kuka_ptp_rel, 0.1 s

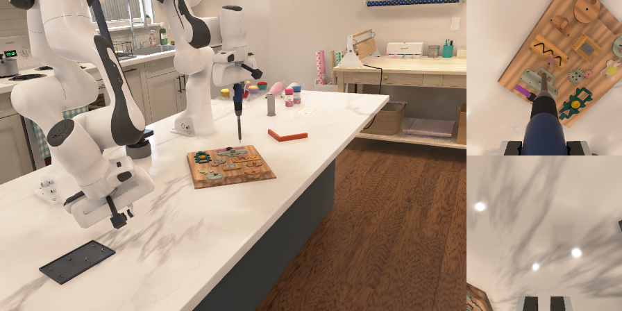R joints -13 12 -12 147 48 38 -28, 436 -505 77, 9 42 -90, -63 -67 -38, 10. L joints -7 -17 42 144 16 50 13, 421 102 264, 1 -1 -100, -19 -98 1, 35. Camera 1167 -1151 567, -50 80 -35, 86 51 -6

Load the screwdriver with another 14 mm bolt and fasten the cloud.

R: PTP_REL {A1 -0.03, A2 0.57, A3 -1.11, A4 -0.03, A5 -3.76, A6 -3.03, A7 -2.29}
R: GRIP(9.8)
L: PTP_REL {A1 0.47, A2 -1.60, A3 -1.66, A4 2.33, A5 0.75, A6 -0.41, A7 -2.67}
L: GRIP(24.6)
